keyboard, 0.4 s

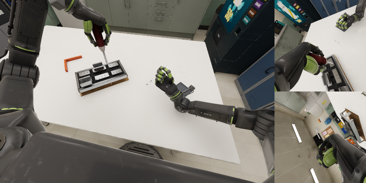R 120 333 363, -34 -93 16, -56 33 76, 0, tips 18 41 105, 19 52 106, 6 45 63, -10 43 56, -22 41 51. L -155 250 427, -3 100 1, -89 -3 -46, 27, tips 16 -23 124, 25 -64 126, 6 -65 125, -10 -43 57, -22 -42 51. Base. Head 12 56. Camera 555, 0 83 56, 100 0 0

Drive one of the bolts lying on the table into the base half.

L> a3 f1 w1 x15
